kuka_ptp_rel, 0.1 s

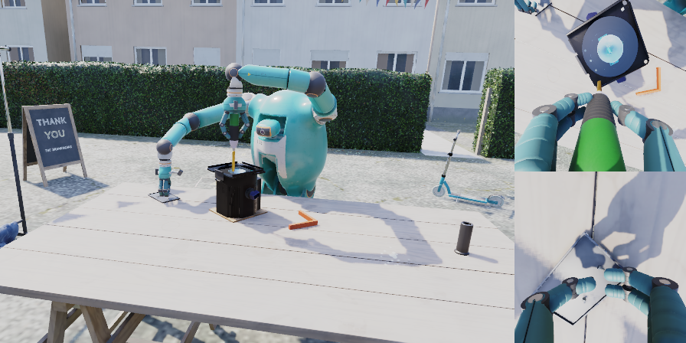R joints 66 48 -68 66 79 -75 -8, 541 -288 23, 0 0 -100, 78 62 0, 10, tips 0 -14 130, 12 13 131, -12 13 130. L joints 111 48 -80 80 109 -95 16, 499 109 360, 1 1 -100, -76 65 0, 26, tips 0 22 144, 12 -19 146, -12 -23 145. Torso joints 488. Base. Camera 1514 1061 587, -75 -61 -26, -64 77 3

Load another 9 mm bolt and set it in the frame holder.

R: PTP_REL {A1 -0.04, A2 -0.10, A3 -0.04, A4 -0.16, A5 -0.03, A6 0.03, A7 -0.18}
L: PTP_REL {A1 0.02, A2 0.02, A3 0.01, A4 0.07, A5 0.01, A6 0.00, A7 0.06}
L: GRIP(10.7)
